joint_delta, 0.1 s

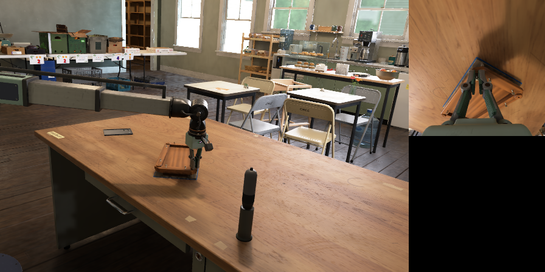R joints 45 87 226 226 7 -88 -122, 714 -617 60, 7 10 -99, -97 22 -4, 6. Torso joints 610. Base. Camera -148 -1502 578, 68 66 -31, 71 -70 6

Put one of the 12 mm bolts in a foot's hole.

R498500501501498499502494
